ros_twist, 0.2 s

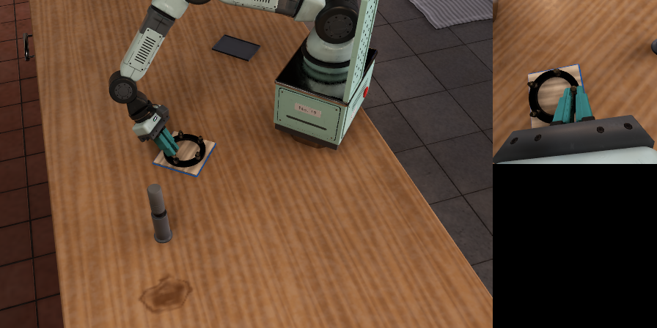R 310 340 824, -54 -4 -84, -9 100 1, 11. Camera -339 1163 1928, 30 -59 -75, -89 -45 0

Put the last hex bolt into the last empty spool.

twist: {linear: {x: 0.000, y: -0.001, z: -0.016}, angular: {x: 0.03, y: 0.03, z: -0.01}}
gripper: {position: 0.000}
